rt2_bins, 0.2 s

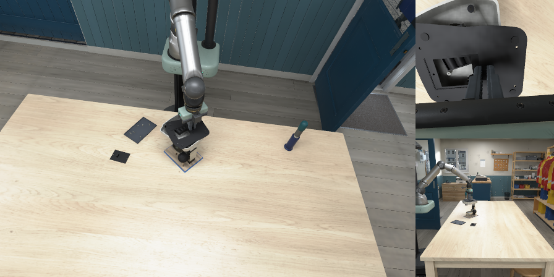R 598 116 978, 0 0 -100, -55 83 0, 7. Base. Camera 1219 150 1788, -57 4 -82, -7 99 9

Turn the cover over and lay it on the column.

0 128 128 128 128 128 128 255 128 128 128
